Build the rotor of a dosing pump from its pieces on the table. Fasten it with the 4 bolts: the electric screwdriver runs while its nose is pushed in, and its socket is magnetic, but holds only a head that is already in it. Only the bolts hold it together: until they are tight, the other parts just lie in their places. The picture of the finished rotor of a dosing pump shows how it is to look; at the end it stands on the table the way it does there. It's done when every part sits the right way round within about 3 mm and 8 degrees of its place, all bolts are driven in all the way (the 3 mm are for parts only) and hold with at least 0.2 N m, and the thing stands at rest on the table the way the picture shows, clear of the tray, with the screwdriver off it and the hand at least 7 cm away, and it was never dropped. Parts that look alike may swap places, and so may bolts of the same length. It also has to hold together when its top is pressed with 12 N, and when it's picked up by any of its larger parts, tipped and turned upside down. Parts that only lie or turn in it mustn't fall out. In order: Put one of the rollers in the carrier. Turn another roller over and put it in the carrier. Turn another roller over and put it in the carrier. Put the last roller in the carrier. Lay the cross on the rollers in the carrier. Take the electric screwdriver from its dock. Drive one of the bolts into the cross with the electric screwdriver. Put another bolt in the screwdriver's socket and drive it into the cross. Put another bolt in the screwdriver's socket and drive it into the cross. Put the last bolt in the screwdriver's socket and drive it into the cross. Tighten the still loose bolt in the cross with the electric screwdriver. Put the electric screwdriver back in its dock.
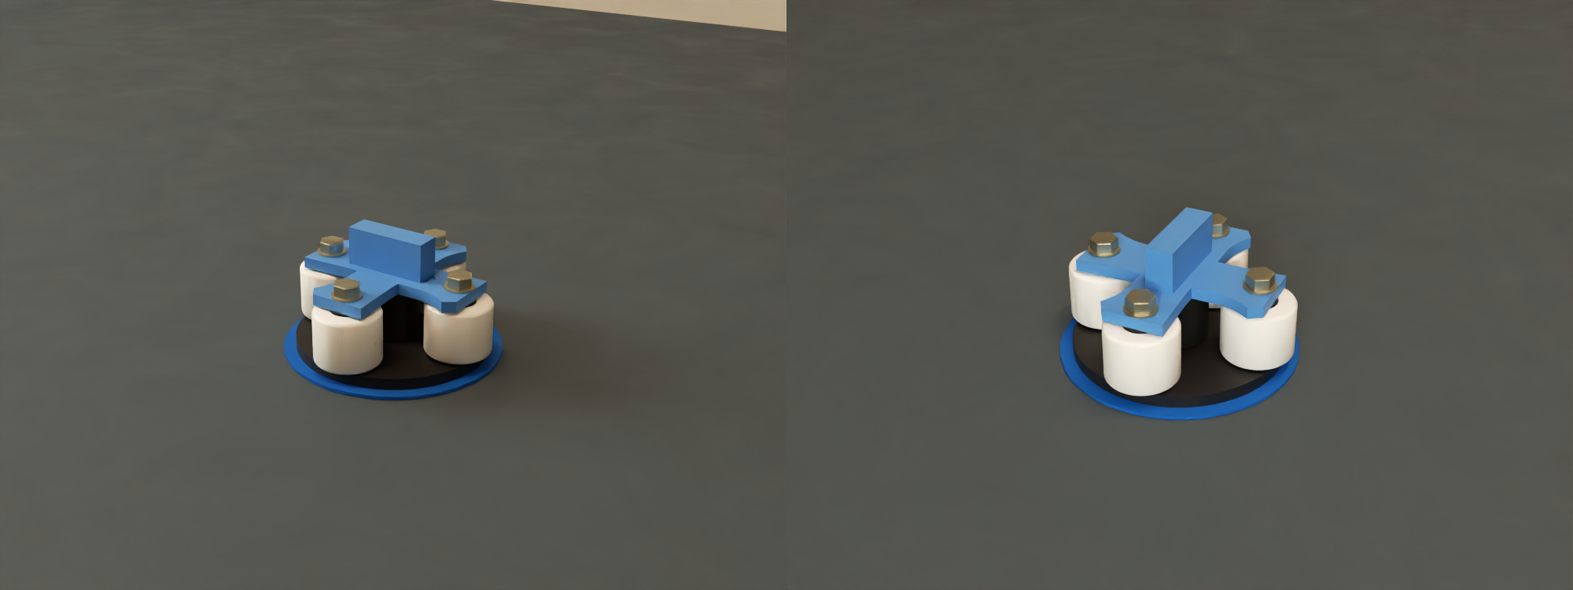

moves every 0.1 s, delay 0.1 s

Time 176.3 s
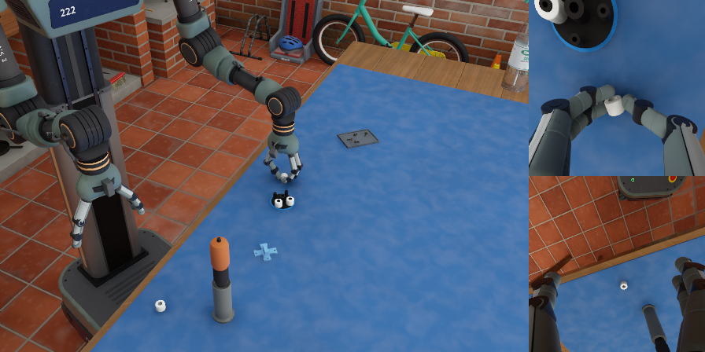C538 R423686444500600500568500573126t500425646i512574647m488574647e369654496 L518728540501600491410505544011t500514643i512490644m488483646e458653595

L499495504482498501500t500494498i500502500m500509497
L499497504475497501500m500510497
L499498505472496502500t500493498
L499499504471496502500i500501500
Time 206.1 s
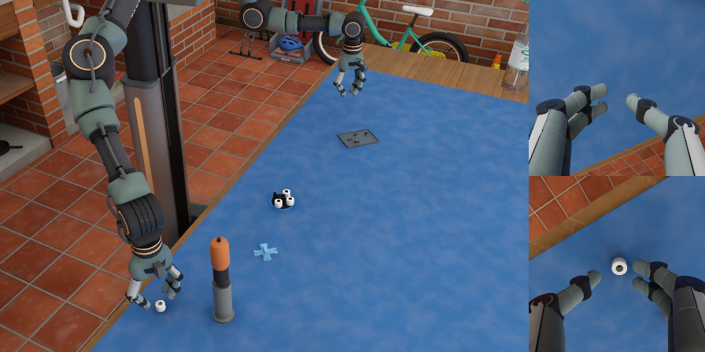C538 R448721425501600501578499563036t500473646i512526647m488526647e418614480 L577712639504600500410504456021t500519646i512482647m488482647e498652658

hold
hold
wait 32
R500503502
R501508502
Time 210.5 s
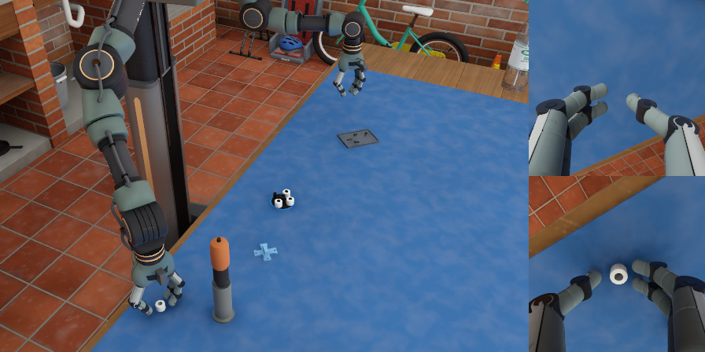C538 R448727425500600500578500563033t500474646i512524647m488524647e422620483 L577712639504600500410504456021t500519646i512482647m488482647e498652658

Rt500505500i500495500m500495500
Rt500505500i500495500m500495500
Rt500505500i500495500m500495500
Rt500505500i500495500m500495500
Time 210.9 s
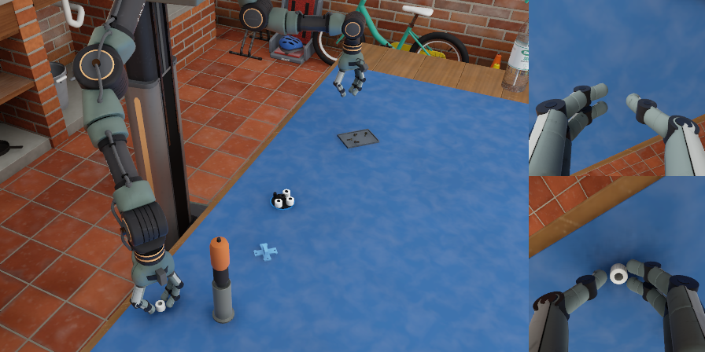C538 R448727425500600500578500563021t500481646i512518647m488518647e422620483 L577712639504600500410503456021t500519646i512482647m488482647e498652658

Rt500505500i500495500m500495500
Rt500505500i500495500m500495500
Rt500500499i500499500m500498500
Rt500504498i500497498m500497498
Rt500508496i500494497m500494497
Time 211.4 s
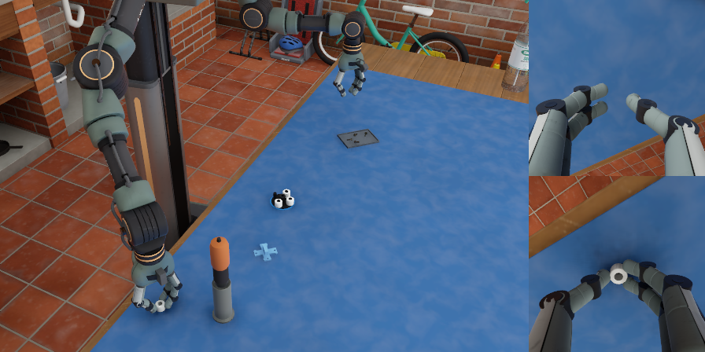C538 R448727425500600500578500563013t500484646i512515647m488514647e422620483 L577712639504600500410504456021t500519646i512482647m488482647e498652658

R499497501t500512496i500492497m500492497
R499490501t500511496
R500482502
R506475510500498499500i500492497
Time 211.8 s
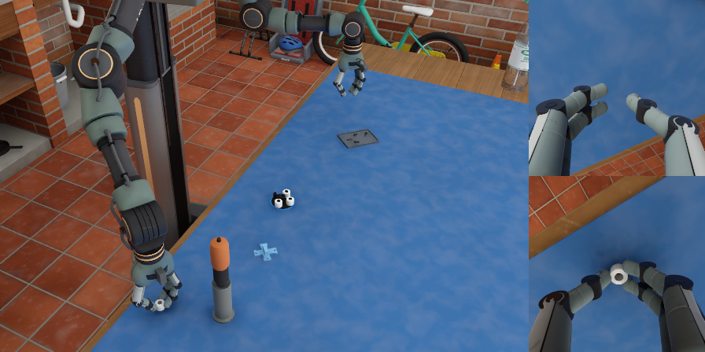C538 R448725425500600500578500563011t500486645i512514646m488514646e420619482 L577712639504600500410504456021t500519646i512482647m488482647e498652658

R514473522502495498500
R522482536503493498500
R528492544503491498500m500492497
R532497547503490498500
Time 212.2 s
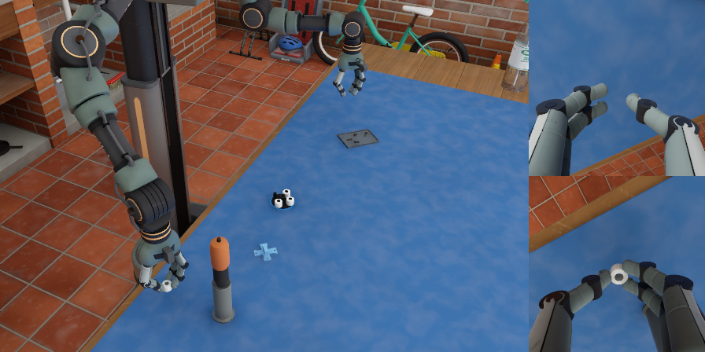C538 R453716433501600502574498567011t500486645i512514646m488514646e414605477 L576712639504600500410504456021t500519646i512482647m488482647e498652658

R533499546504490498500
R533499546504490498500
R532499546504490498500
R531498545503490498500
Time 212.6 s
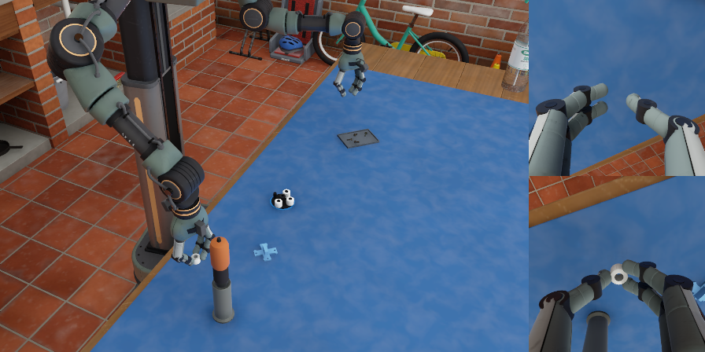C538 R467716452503600507563493577011t500486645i512514646m488513646e413606478 L577712639504600500410504456021t500519646i512482647m488482647e498652658

R532498545503490498500
R532498546503490498500
R531499546504490498500
R530500545504490498500
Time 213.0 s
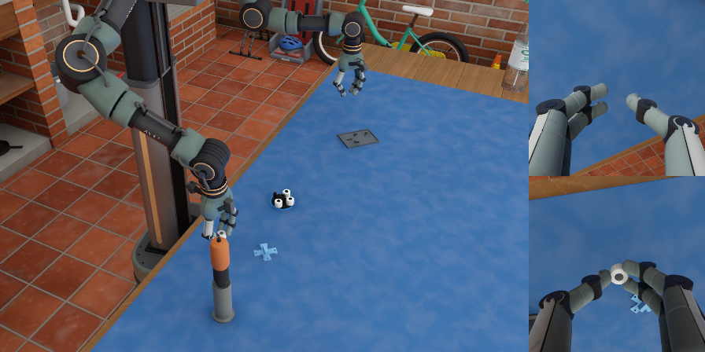C538 R481716471504599512551488585011t500486645i512514646m488513646e413617485 L577712639504600500410504456021t500519646i512482647m488482647e498652658

R530500544503490498500
R530499545503491498500
R531498546503491498500
R531498546503490498500
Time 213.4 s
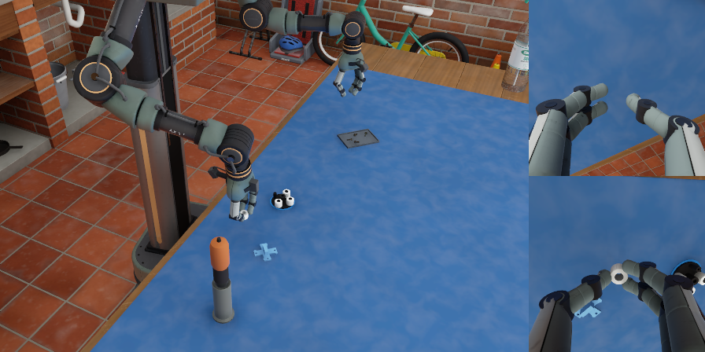C538 R494716490505598517538482591011t500486645i512514646m488513646e417633497 L577712639504600500410504456021t500519646i512482647m488482647e498652658

R530498546503490498500
R530499545503490498500
R529501542503491498500
R519508529502494499500
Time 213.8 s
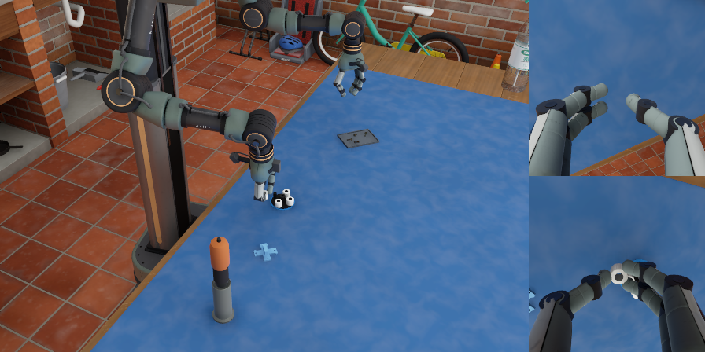C538 R507716509505597522524477594011t500486645i512514646m488513646e427646513 L577712639504600500410504456021t500519646i512482647m488482647e498652658

R508513514
R501510505
R499503501500500499500
R499499500
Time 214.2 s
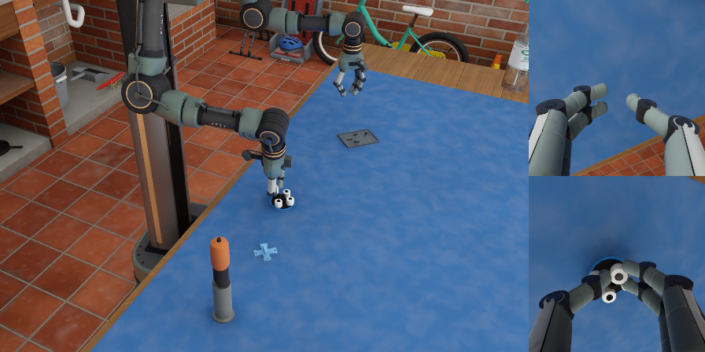C538 R512720517504597524519475595011t500486645i512514646m488513646e433651522 L577712639504600500410503456021t500519646i512482647m488482647e498652658

hold
hold
hold
hold
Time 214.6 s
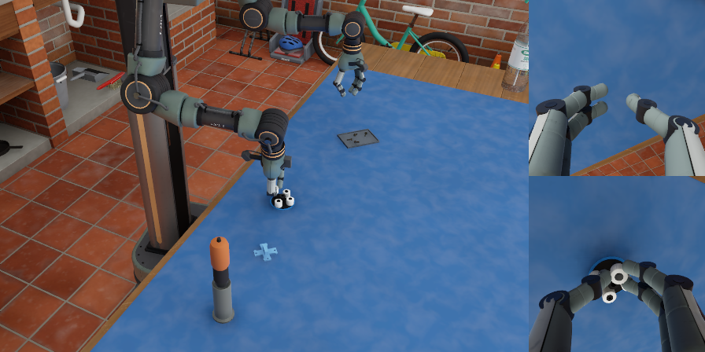C538 R512720517505597524519475595011t500486645i512514646m488513646e433651522 L577712639504600500410503456021t500519646i512482647m488482647e498652658

hold
hold
R499499500
Rt500509497
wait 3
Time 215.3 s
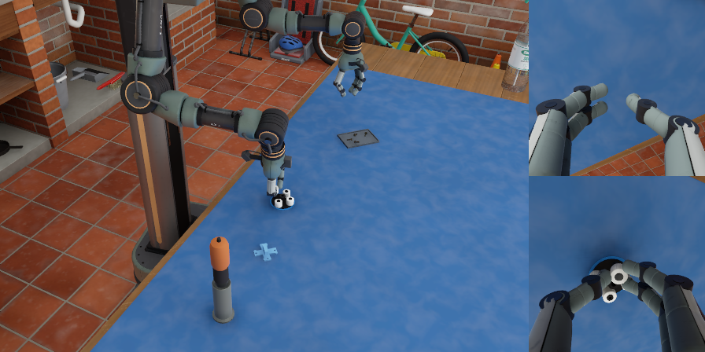C538 R512720517505597524519475595011t500486645i512514646m488513646e433651522 L577712639504600500410503456021t500519646i512482647m488482647e498652658

Rt500509496
hold
hold
hold
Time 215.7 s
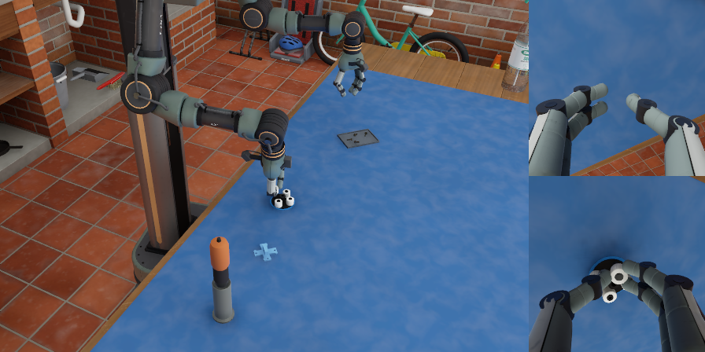C538 R512720517505597524519475595010t500486645i512514646m488513646e433651522 L577712639504600500410503456021t500519646i512482647m488482647e498652658

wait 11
R499500500
R499502500502500499500
R500503499503500498500
R500503499
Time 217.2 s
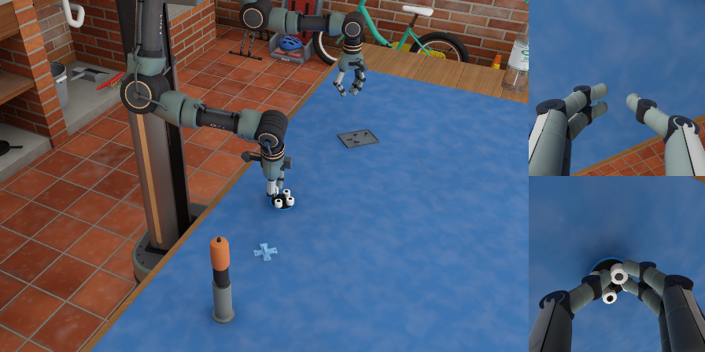C538 R512721517506596526519474595010t500486645i512514646m488513646e433651522 L577712639504600500410503456021t500519646i512482647m488482647e498652658

R499503500
R499502502499500500500
R499500503497500501500
R500500504495500501500i500492497
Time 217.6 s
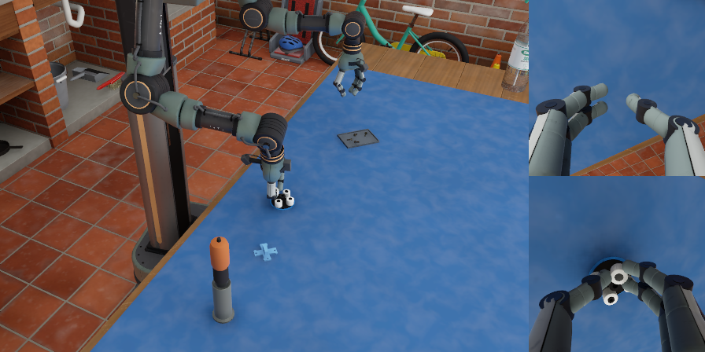C538 R513722516507596526518473595010t500486645i512514646m488513646e433650521 L577712639504600500410503456021t500519646i512482647m488482647e498652658

R500500504492500502500
R500499504489500502500
R500499504488500502500
R500500504489500502500
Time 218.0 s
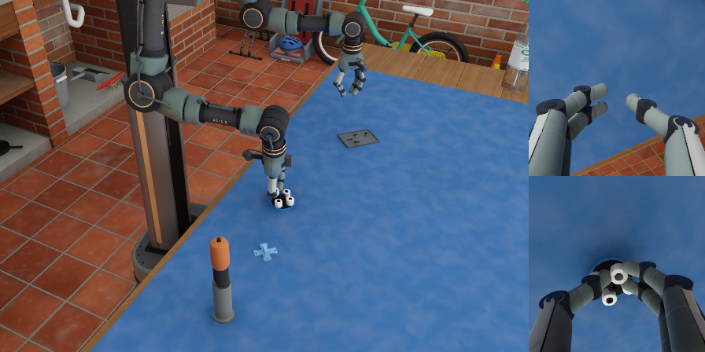C538 R513722518504599514519486597010t500486645i512514646m488513646e434652528 L577712639504600500410503456021t500519646i512482647m488482647e498652658

R500500502492500501500
R499501500499500500500
R499501499503500499500
R499501499
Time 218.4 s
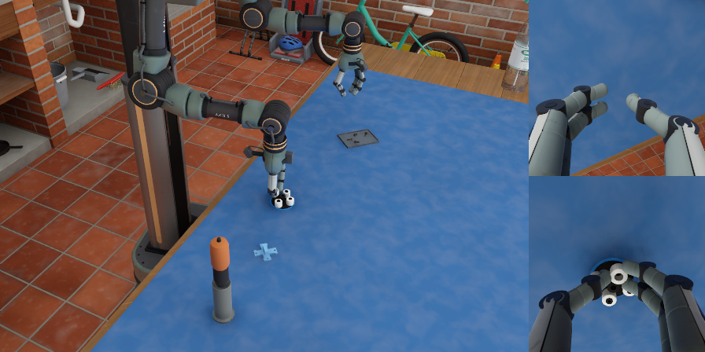C538 R513723518503600507519493598010t500486645i512514646m488513646e434654534 L577712640504600500410503456021t500519646i512482647m488482647e498652658

R499502500500500500500
R500502501498500501500
R500502502497500501500
R500503502
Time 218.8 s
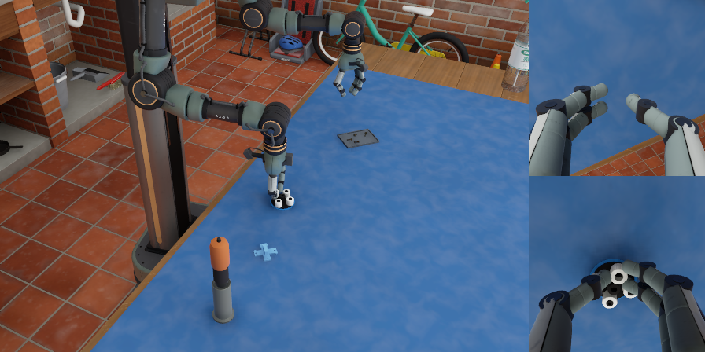C538 R513724518502600506519493598010t500486645i512514646m488513646e435654533 L577712639504600500410503456021t500519646i512482647m488482647e498652658

R499503501498500500500
hold
hold
hold
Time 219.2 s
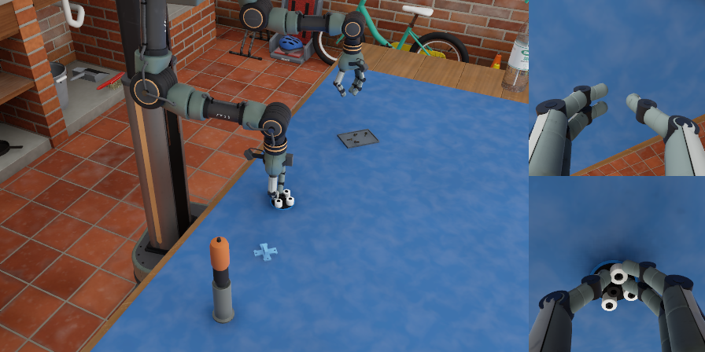C538 R513725518502600504519496598010t500486645i512514646m488513646e435654535 L577712639504600500410503456021t500519646i512482647m488482647e498652658

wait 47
Rm500492497
hold
hold
hold
hold
hold
hold
hold
hold
Ri500493498m500493497
Rt500504499i500497499m500496499
Rt500499500i500501500m500501500
Rt500498500i500501500m500502500
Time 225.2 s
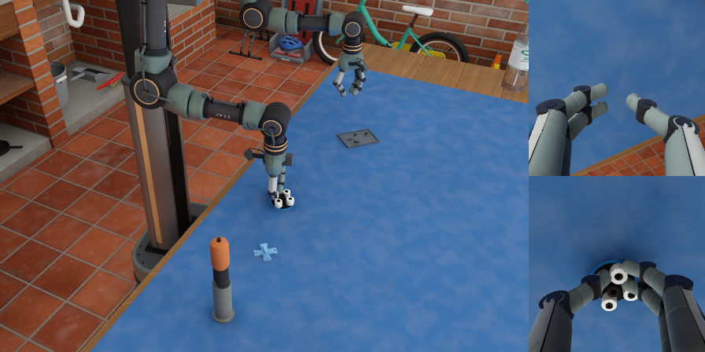C538 R513725518502600504519496598011t500485645i512514646m488513646e435654535 L577712639504600500410503456021t500519646i512482647m488482647e498652658

Rt500497500i500503500m500503500
Rm500503500
Rt500498500
Rt500498500
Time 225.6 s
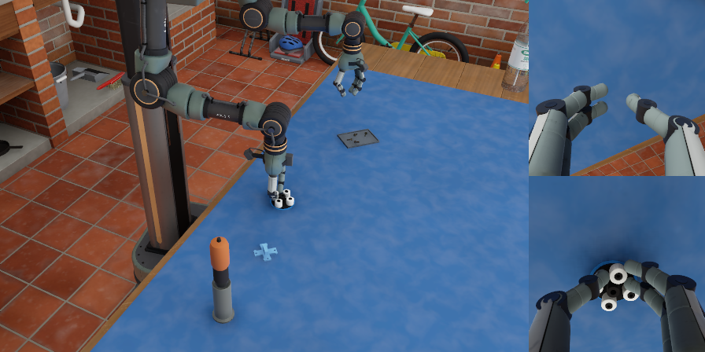C538 R513725518502600504519496598016t500483645i512517646m488516646e435654535 L577712639504600500410503456021t500519646i512482647m488482647e498652658

Rt500499500m500499500
R500498500t500495500i500503500m500503500
R500496499t500496500i500501500m500501500
R499495499t500491500i500505500m500506500
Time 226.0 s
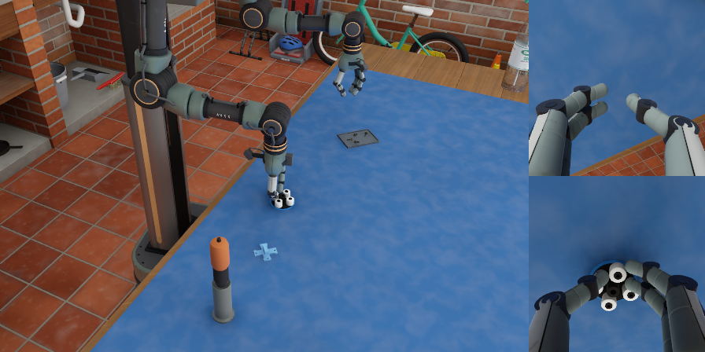C538 R513724518502600504519496598019t500481645i512518646m488517647e435654535 L577712639504600500410503456021t500519646i512482647m488482647e498652658

R499494499t500495501i500501500m500501500
R500490500t500500501i500498500m500498500
R500485500t500508499i500494499m500494499
R498481491500506500500t500512497i500492498m500492498
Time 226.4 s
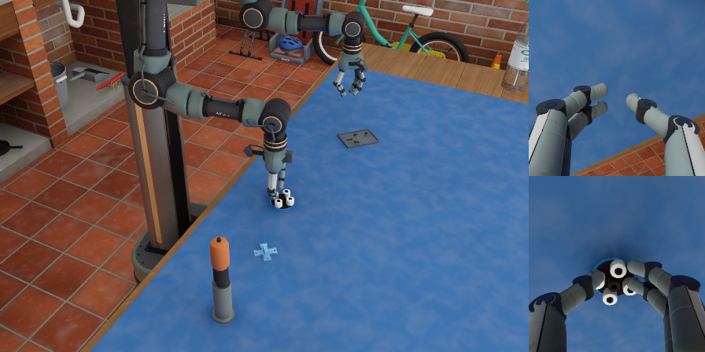C538 R513721518502600504519496598025t500477645i512519646m488519647e435654535 L577712639504600500410503456021t500519646i512482647m488482647e498652658

R496481477500516500500t500511496i500492497m500492497
R495485462500525501500t500508497i500493498m500493498
R494493453500531501500t500496503i500504502m500504502
R493498448500534501500
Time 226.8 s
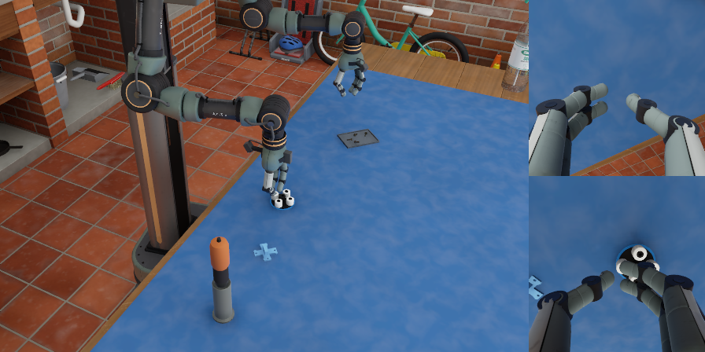C538 R512715507502600503544496590004t500489642i512511644m488510644e433651524 L577712640504600500410503456021t500519646i512482647m488482647e498652658

R492500447499535501500
R492499447499535501500t500497501
R492499447499535501500
R492502450499533501500
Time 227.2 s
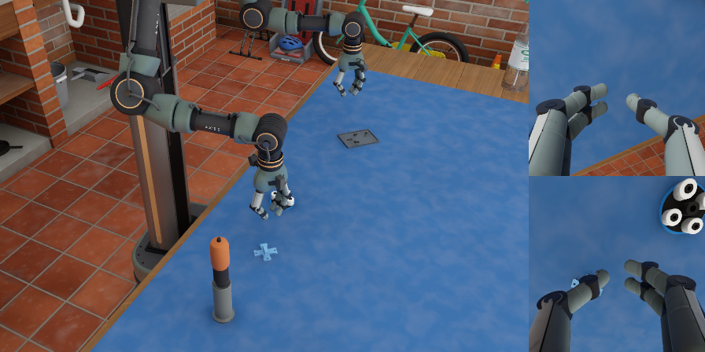C538 R509715484501600502582498557017t500482646i512517647m488516647e432644506 L577712639504600500410503456021t500519646i512482647m488482647e498652658

R493508456499529501500
R494514469499521501500
R497516486499510500500
R498513498
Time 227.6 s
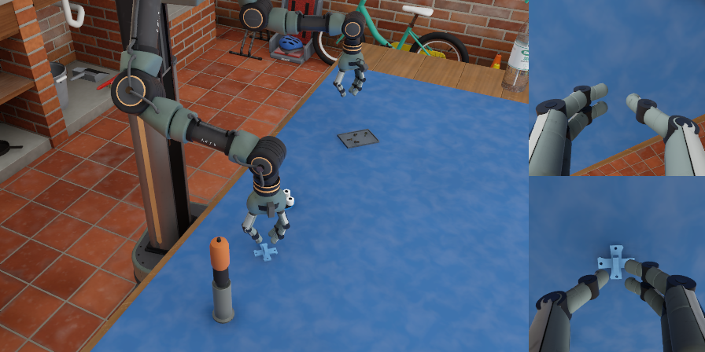C538 R506719467500600501597500523017t500482646i512517647m488516647e435639498 L577712639504600500410504456021t500519646i512482647m488482647e498652658

R499505501
R499500501500500500500
hold
R499499501
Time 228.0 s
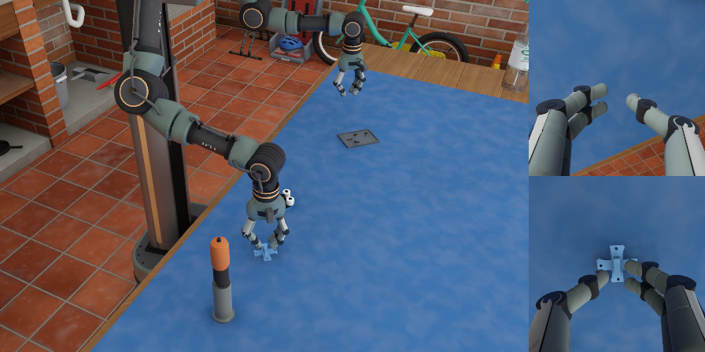C538 R506722467500600501597500523017t500482646i512517647m488516647e436640499 L577712639504600500410504456021t500519646i512482647m488482647e498652658

hold
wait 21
R500503501
R500508502
R500510502499499500500
